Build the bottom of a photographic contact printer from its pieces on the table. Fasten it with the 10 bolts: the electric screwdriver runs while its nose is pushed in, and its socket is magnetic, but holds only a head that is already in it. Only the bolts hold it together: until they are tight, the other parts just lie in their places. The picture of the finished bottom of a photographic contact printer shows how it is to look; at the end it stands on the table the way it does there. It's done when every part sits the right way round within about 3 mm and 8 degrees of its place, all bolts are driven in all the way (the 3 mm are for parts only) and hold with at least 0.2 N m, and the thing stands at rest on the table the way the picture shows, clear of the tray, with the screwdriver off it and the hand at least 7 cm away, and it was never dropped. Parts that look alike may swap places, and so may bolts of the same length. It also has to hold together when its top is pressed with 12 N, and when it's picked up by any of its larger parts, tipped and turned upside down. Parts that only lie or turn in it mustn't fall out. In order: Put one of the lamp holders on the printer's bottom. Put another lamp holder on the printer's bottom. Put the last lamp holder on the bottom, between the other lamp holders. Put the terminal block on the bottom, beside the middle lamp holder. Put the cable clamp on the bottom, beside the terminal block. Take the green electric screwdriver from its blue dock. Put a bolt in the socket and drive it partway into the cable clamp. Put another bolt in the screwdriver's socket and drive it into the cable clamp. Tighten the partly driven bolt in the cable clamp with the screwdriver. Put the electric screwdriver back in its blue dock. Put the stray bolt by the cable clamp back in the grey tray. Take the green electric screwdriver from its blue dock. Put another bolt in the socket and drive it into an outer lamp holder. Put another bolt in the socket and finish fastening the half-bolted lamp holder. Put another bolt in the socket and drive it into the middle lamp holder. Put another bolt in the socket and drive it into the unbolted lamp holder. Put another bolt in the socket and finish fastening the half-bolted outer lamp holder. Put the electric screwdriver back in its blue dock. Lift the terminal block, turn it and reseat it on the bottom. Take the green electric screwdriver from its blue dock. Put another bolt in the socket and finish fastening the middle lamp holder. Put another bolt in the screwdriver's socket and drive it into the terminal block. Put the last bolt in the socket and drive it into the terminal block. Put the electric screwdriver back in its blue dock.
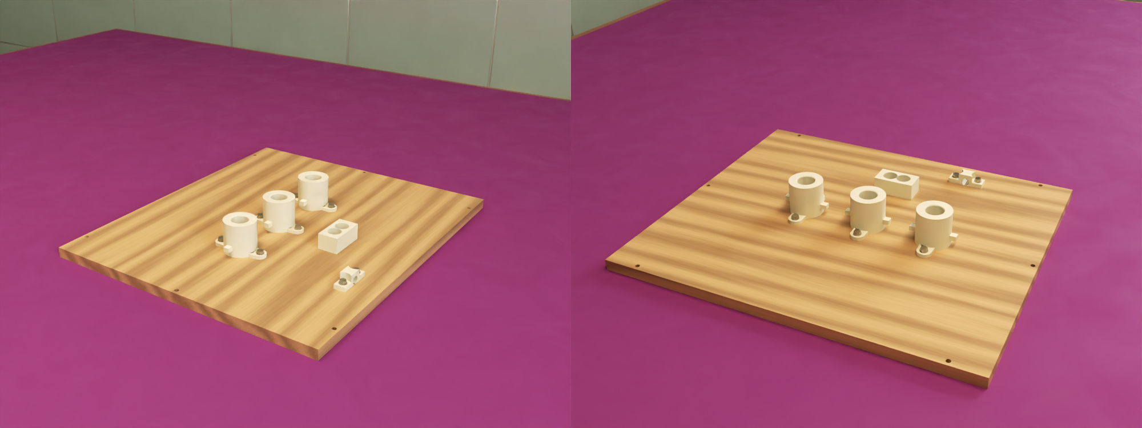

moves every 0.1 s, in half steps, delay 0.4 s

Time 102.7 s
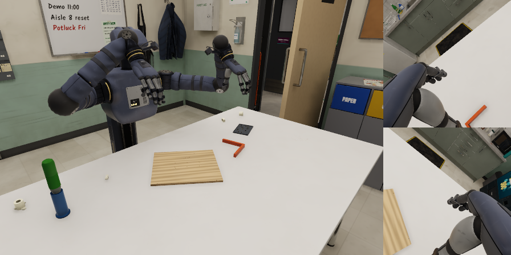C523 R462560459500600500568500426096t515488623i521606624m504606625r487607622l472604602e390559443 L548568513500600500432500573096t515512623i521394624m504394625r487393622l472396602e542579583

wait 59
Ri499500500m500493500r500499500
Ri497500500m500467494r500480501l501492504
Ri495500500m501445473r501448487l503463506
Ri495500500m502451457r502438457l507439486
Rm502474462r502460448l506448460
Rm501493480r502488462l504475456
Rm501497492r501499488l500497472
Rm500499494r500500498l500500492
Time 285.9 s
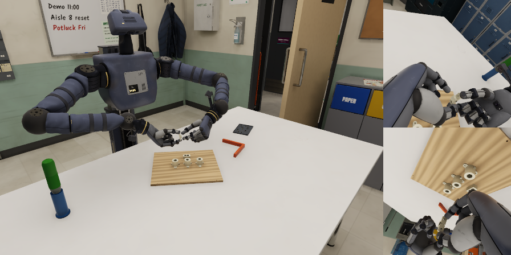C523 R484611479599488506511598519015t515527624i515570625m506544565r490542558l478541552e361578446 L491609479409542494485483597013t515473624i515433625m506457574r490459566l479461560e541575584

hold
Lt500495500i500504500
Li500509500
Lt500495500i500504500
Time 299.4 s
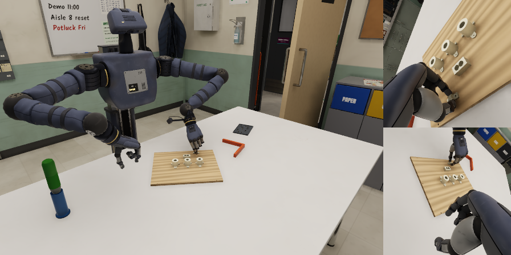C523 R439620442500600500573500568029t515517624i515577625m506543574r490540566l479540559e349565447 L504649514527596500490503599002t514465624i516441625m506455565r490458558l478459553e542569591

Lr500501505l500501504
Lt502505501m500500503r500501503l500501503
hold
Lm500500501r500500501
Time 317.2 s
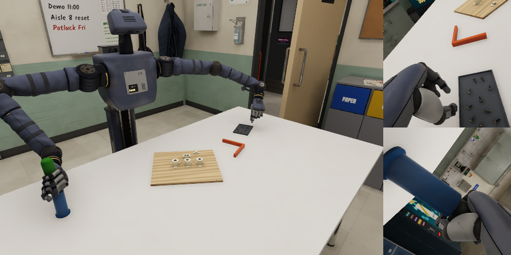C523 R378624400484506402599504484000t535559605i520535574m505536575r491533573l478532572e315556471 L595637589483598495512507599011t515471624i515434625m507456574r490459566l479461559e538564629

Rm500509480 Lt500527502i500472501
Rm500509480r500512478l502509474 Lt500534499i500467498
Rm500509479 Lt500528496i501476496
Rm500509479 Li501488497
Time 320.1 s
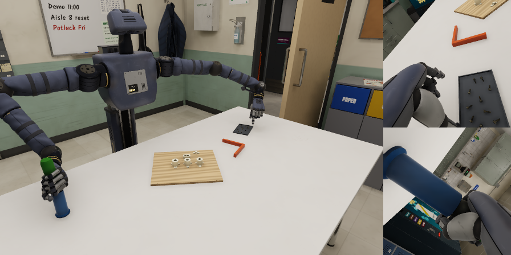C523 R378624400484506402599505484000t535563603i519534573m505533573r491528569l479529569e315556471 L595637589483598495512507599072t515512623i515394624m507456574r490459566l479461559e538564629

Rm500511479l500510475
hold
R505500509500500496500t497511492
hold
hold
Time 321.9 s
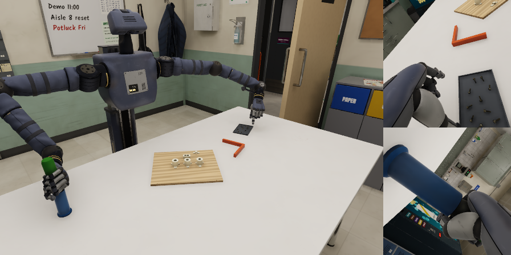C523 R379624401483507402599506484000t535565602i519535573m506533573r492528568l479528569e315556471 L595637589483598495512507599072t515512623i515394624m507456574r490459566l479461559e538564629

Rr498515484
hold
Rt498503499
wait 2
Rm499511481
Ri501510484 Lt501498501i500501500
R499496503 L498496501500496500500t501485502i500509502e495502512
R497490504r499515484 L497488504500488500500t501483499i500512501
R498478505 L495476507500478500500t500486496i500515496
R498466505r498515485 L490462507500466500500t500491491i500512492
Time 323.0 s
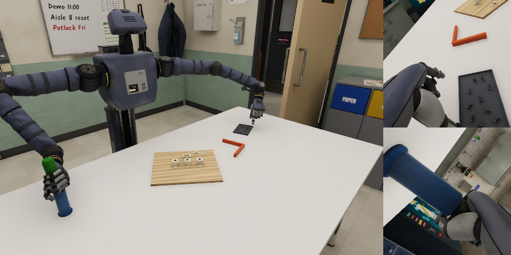C523 R379624401483507402598505484000t536562604i520534573m506533573r491528568l479528569e315556471 L595637590483598495512507599072t515512623i515394624m507456574r490459566l479461559e538564629

R497450504e476484533 L487450509500454500500t500489484i501514483
R497436499 L488442511497444499500t501489487i501511487
R496424500 L486440512497438499500t501488492i501510492
R494414501 L487444514498436501500t501490497i501509498
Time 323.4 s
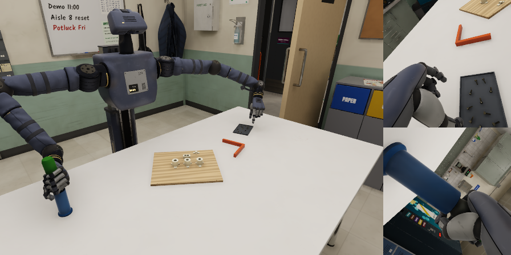C523 R379623401483507402598505484000t536562604i520534573m506533573r492528568l479528569e315555471 L595635590483598494503507600047t516495622i515409624m507456574r490459566l479461559e536563635

R496410502 L486454512500436500500t501488499i501512500
R500408500 L486464512500436500500t500492500i501512500
R511420499503498496500 L486478512498438501500i500505500
R523436497507498492500 L486488512498438501500t500496500i500504500
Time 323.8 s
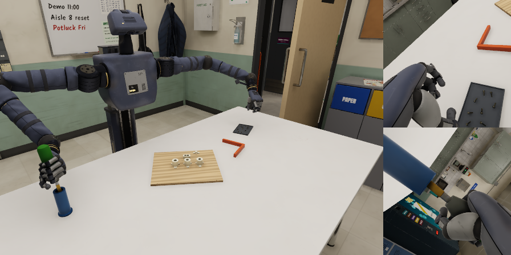C523 R378610401483506402599504484000t536562604i520534573m506533573r491528568l479528569e309550479 L592623592487598488465507593026t517481607i516425608m507456574r490459566l479461559e524558654

R539458498510496488500r498516485 L488496511498440501500t500501500i501503499
R555480496512494485500 L487500509499442503500t500496496i502511495m500500498r500500498l500500498
R568494496515494481500 L487502509501442502500t502486491i504517489m500500497r500500497l501500497
R580502497518494479500 L487504509500438500500t503481490i504517489m500500497r500500497
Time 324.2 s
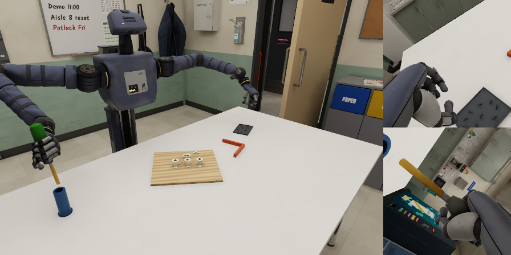C523 R379592401484507402599503484000t536562604i520534573m506533573r491528568l479528569e305544489 L589616594494598483427507567008t517470607i518438608m507456574r490459566l479461559e513555665

R587506498519494476500 L488508511500436500500t500503503i498491505m500500502r500500502l500500502
R589510497519494476500 L489520513500436500500m500500502r500500502l500500502
R589512499519492476500m499511482 L489536510500436500500m500500502r500500502
R592514504520492478500 L487554509500434500500m500500501l500500501
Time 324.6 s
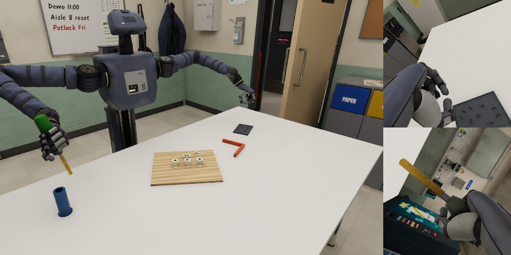C523 R390587400489517402599494487000t536562604i520534573m505533573r491528569l479528569e307546485 L587615596501598482405506531000t518464603i520449603m507456572r490459564l479461558e508551668

R594516512519492481500 L487566509500434500500
R594518516519492481500 L487576509500436500500
R594518521520492483500 L489578510500440500500
R594514525519492484500e563526452 L489570510500448500500
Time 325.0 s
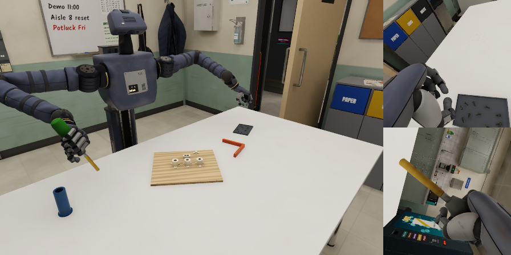C523 R409590400497531405597478490000t536562604i520534573m505533573r491528569l479528569e314553472 L584619599509598484401507484002t518466606i518441607m507456573r490460565l479461559e510552667

R594512530519492485500 L491556509501456502500
R592512533519492485500 L494538505501468502500
R591516536519492485500 L496524505500482500500
R591516536518492486500 L496508502500492500500
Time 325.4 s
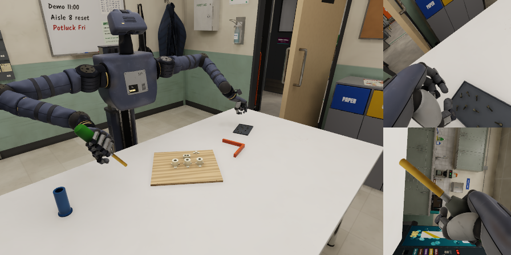C523 R429595403508544410594466491000t536562604i520534573m505533573r491528569l479528569e326561461 L582634600516598490419507442003t518467606i518440608m507456574r490460566l479461560e521556658

R592516538518492486500e575526470 L498502501
R590516543519492488500
R587514550518492491500r499516486
R584516558518492491500
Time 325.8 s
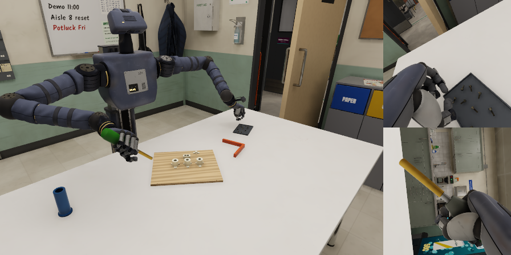C523 R450598409518554418590457491000t536562604i520534573m505533573r491528569l479528569e340567452 L580643602518598494435507424003t518467606i518440608m507456574r490460566l479461560e527559650

R583516565518492491500e575528488
R582516570517492493500
R582514570517492493500r498515485
R584512571516492492500e582526502
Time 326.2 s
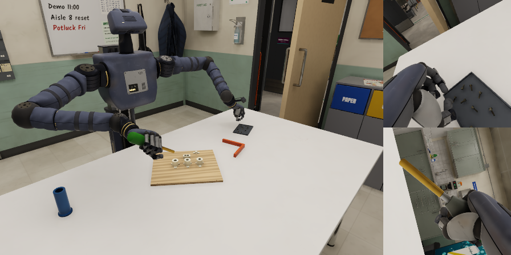C523 R470603418527562426586451490000t536562604i520534573m505533573r492528569l479528569e356573446 L580643602517598494436507423003t518467606i518440608m507456574r490460566l479461560e527559650

R584512571517492493500
R579510574517492493500
R570508579515492494500e574524516
R562508585513492495500
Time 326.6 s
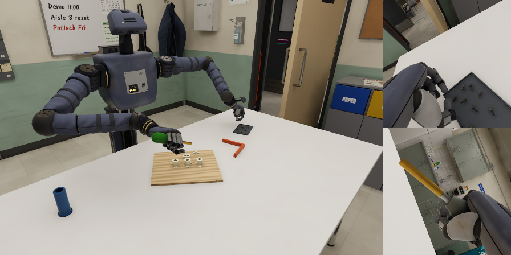C523 R488607433535569436584447489000t536562604i520534573m505533573r492528569l479528569e372580445 L580643602517598494436507424003t518467606i518440608m507456574r490460566l479461560e527560650

R559506589514492497500
R558508594514492497500r498516486e572518526
R559506596512492498500
R557506597512492498500
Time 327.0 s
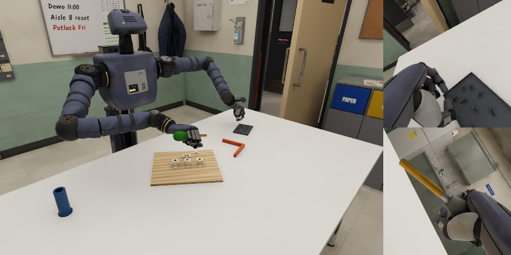C523 R505610449542574447582444487000t536562604i519534573m505533573r492528569l479528569e389586447 L580643602517598494436507424003t518467606i518440608m507456574r490460566l479461560e527560650

R554506591512492498500
R548504579512492498500e557512536
R538502564510494497500
R526502545506496499500
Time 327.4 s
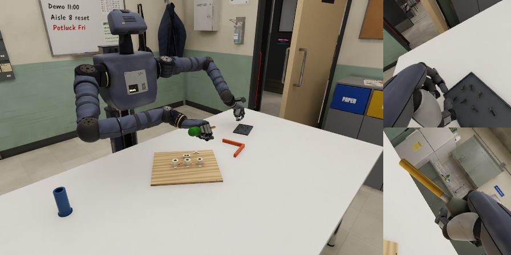C523 R519612468547577457581443486000t536562604i519534573m505533573r492528569l479528569e405591453 L580643602517598494436507424003t518467606i518440608m507456574r490460566l479461560e527560650

R514502527
R506498511
Rm500512482r497515485
R498496501
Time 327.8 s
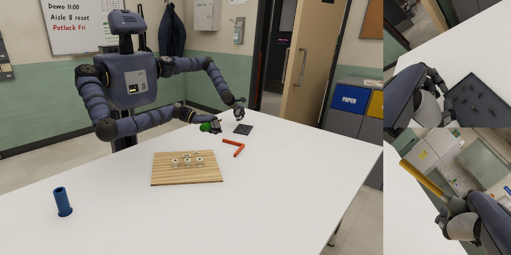C523 R529614486550579466581443485000t536562604i519534573m505533573r492528569l479528569e417594461 L580643602517598494436507424003t518467606i518440608m507456574r490460566l479461560e527560650

hold
hold
Rr498516486
hold
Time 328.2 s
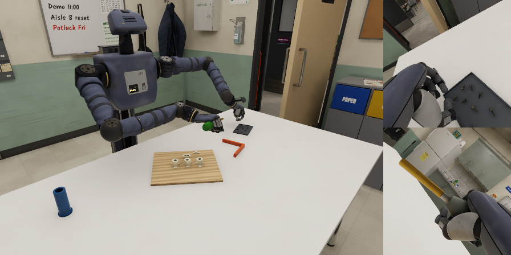C523 R531614489550580467581443485000t536562604i519534573m506533573r491528569l479528568e420595464 L580643602517598494436507424003t518467606i518440608m507456574r490460566l479461560e527560650

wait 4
Rr498516485
hold
Rm499512483
Rr499516486
hold
L501508497
L505520493
L509536491500502500500
L509546491500504500500
Rr498515485 L507544492
Rm499511482 L504536495
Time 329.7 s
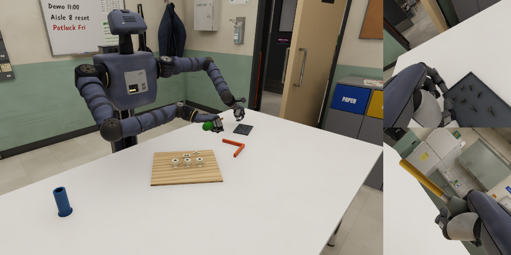C523 R531614489551580467581443485000t536562604i519534573m505533573r492528569l479528569e420595464 L581645602517598494436507424003t518467606i518440608m507456574r490460566l479461560e527560650

L501522497
L497512499e506498490
hold
Rr498516486 Lt500500501
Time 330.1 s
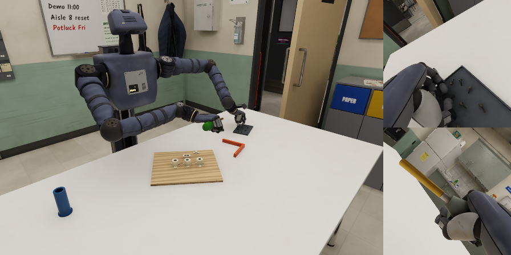C523 R531614489550580467581443485000t536562604i519534573m505533573r492528569l479528569e420595463 L583654600517598494435507425003t518467606i518440608m507456574r490460566l479461560e530563645

Rm500511482
Lt500501501
Lt500499500i500502499m500500499r500500499l500500499
Lt500498500i500503499m500500497r500500497l500500497
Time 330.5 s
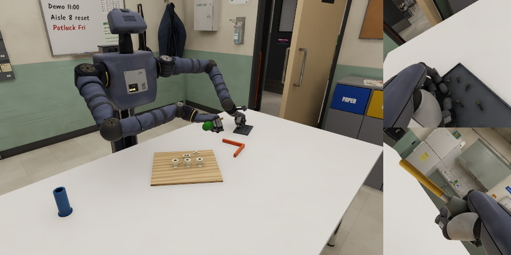C523 R531614489551580467581443485000t536562604i519534573m505533573r492528569l479528569e419595464 L583656599517598494435507425003t518466605i518440608m507456574r490460566l479461560e531564643

Ll501500497
Lm500500497r500500497
Lt500499500i500501500m500500497r500500497l500499498
Lm500500497
Lt500499500i500501500m500500497r500499498
Li500501500l500499499
Lt500499501i500501500r500499499
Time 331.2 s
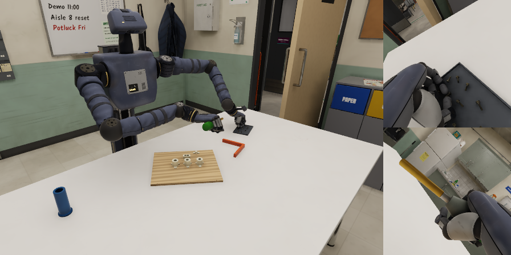C523 R531614489551580467581443485000t536562604i519534573m506533573r492528569l479528569e419595464 L582656599517598494435507425000t518464605i519443607m507456570r490460562l479461556e531564643

Rr497515485 Li500501500
Ri501510483 Li500501500
Lt500499500i500501500
Li500501500
Rr498516486 Li500501500
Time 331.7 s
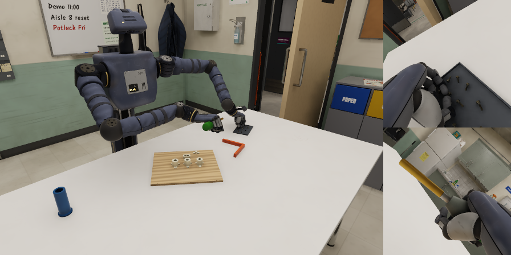C523 R531614489551580467581443485000t536562604i519534573m506533573r492528569l479528569e419595464 L582656599517598494435507425000t518462605i519444607m507456567r490459560l479459554e531564643

Li500501500
Lt499499501
Li500501500
Lt500499500
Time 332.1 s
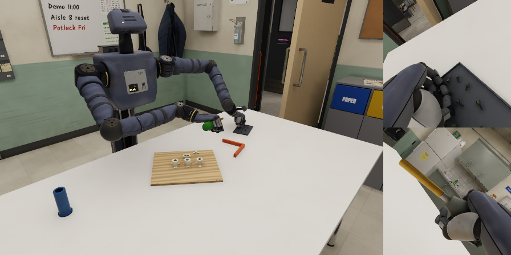C523 R531614489551580467581443485000t536562604i519534573m506533573r491528569l479528568e419595464 L582656599517598494435507425000t518461605i519445607m507456567r490458560l479459554e531564643

Lt500499500i500502500
Rr498516486
Ri501510484
Lt500498500
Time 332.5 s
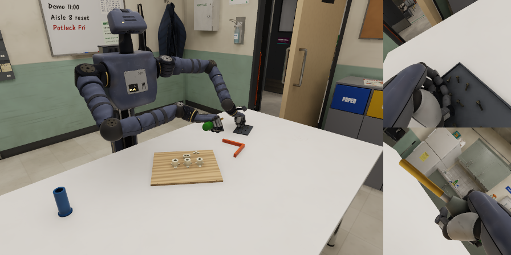C523 R531614489551580467581443485000t536562604i519534573m506533573r491528569l479528569e419595464 L582656599517598494435507425000t518460605i519446607m507456567r490458560l479459554e531564643

Rr499516485
Rm499511482
Li500502499
hold
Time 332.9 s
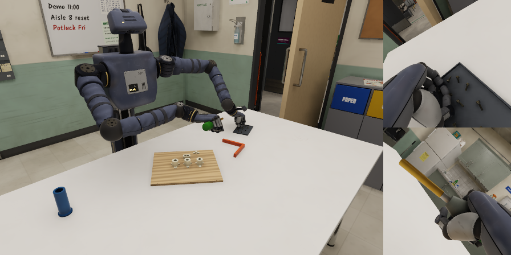C523 R531614489551580467581443485000t536562604i519534573m506533573r491528569l479528569e419595464 L582656599517598494435507425000t518460605i519447607m507456567r490458560l479459554e531564643

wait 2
Rr498516486
hold
L500500500
L500494500
L499488498500502500500
L497480495498504501500
L490474485496510500500t500498499
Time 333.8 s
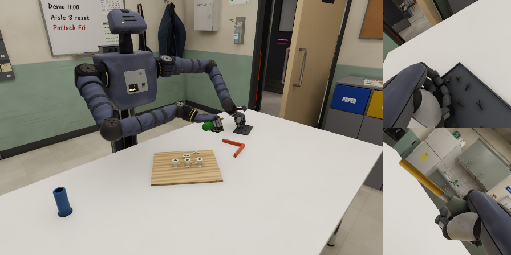C523 R531614489551580467581443485000t536562604i519534573m505533573r492528569l479528569e419595464 L582656599517598494435507425000t518460605i519446608m507456567r490458560l479459554e531564643

Rr497515485 L481472472492520502500
L472470456488532504500
L464468444485540506500
L458472432481546507500
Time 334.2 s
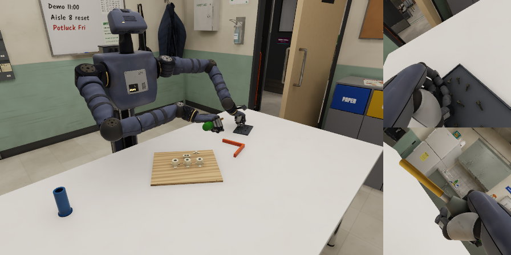C523 R532614489550580467581443485000t536562604i519534573m505533573r492528569l479528569e419595464 L582654599517598493434506426000t518460606i519447608m507456567r490458560l479459554e531563644

Rr498516486 L454474425479552507500
Rm500511482 L455476422479554507500
L456476419479554507500
L456476419479554507500
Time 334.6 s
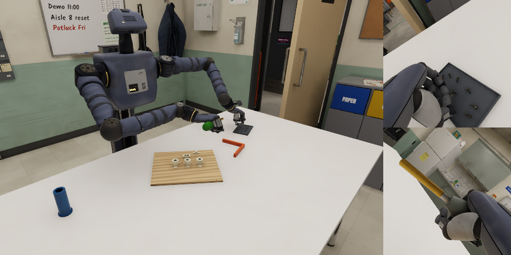C523 R531614489550580467581443485000t536562604i519534573m505533573r491528569l479528568e419595464 L577648590512598483419499441000t518460606i519447608m507456567r490458560l479459554e528560649

L456478419480554508500
L456478419480554508500
Rr499516485 L455476417477554508500
L455476417477552508500
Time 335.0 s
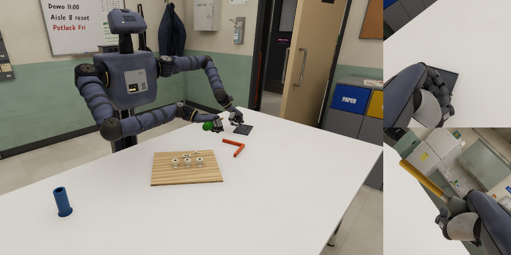C523 R531614489551580467581443485000t536562604i519534573m506533573r491528569l479528569e419595464 L567642572497594467403488477000t518460606i519447608m507456567r490458560l479459554e525558653

L459478420480550508500
L465482428483544507500
Rr498516486 L472486442485536506500
L479490459488526504500
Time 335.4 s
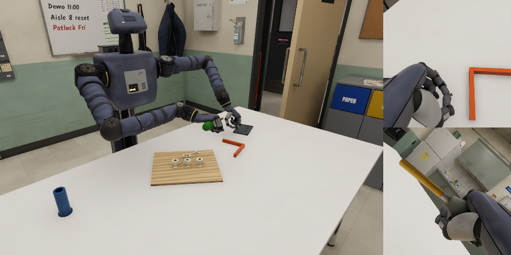C523 R531614489550580467581443485000t536562604i519534573m506533573r491528569l479528569e419595464 L556637555476588458403482518000t518460606i519447608m507456567r490458560l479459554e526558651

L486492473492516502500
L494494488496508500500
hold
hold
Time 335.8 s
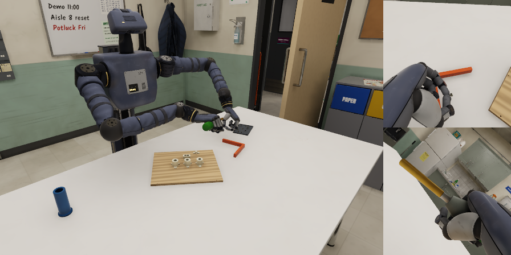C523 R531614489550580467581443485000t536562604i519534573m506533573r492528569l479528568e419595464 L548633540458581458415482550000t518460606i519447608m507456567r490458560l479459554e530561645

L498500501
hold
Rm499511481
hold
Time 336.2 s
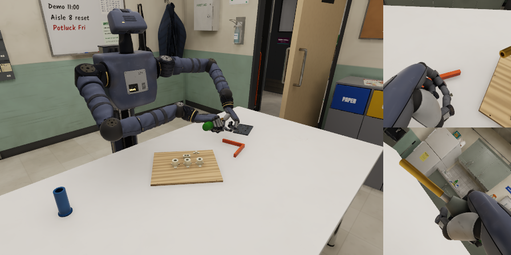C523 R531614489551580467581443485000t536562604i519534573m506533573r492528569l479528569e419595464 L546632536454579459420483557000t518460606i519447608m507456567r490458560l479459554e531562643

Rr497515485
hold
hold
Ri502510484r498516486
hold
hold
hold
Ri501510484m500511482
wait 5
Rr499516486
R499498503
R500504509499502503500 L501498502496496493500
R505510518494504505500 L501496502494494489500
R507518530489506510500
R509524538486508512500
R511528544484510513500r498516485e548502540
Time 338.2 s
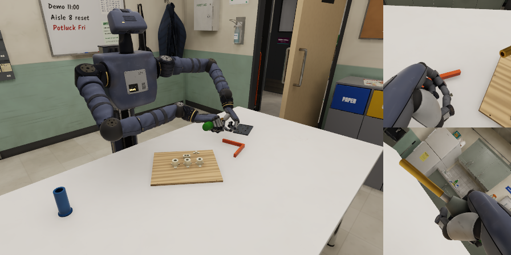C523 R531614489551580467581443485000t536562604i520534573m506533573r492528569l479528568e419595464 L546632536454579459420483557000t518460606i519447608m507456567r490458560l479459554e531562643

R510526542484510513500 Le502496499
R507520535488508511500
R505514527493506508500m499512482
R502508517
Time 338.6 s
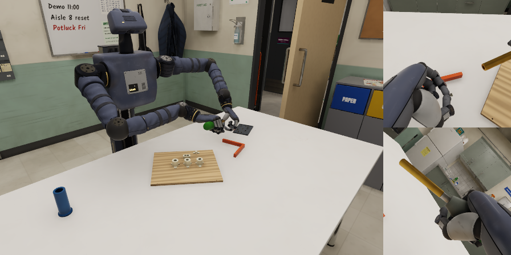C523 R533618495545580460583447486000t536562604i520534573m506533573r492528569l479528568e425596469 L546632536459580456418489555000t518460606i519447608m507456567r490458560l479459554e531562645

R502502508r497516486
hold
hold
hold
